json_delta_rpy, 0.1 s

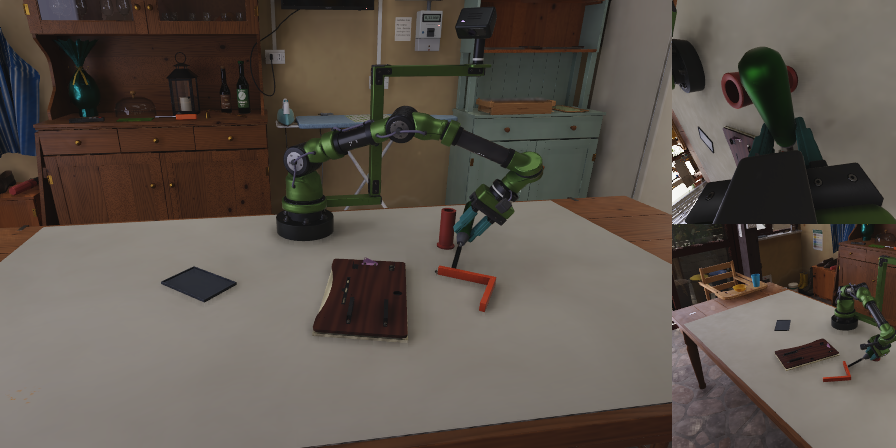R 245 390 69, -25 -53 -81, 16 81 -57, 33. Camera 1257 -93 507, -92 14 -36, 15 99 0

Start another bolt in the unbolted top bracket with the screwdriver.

{"arm": {"position": {"x": 0.1, "y": -0.1, "z": 0.6}, "grip": 0.00}}
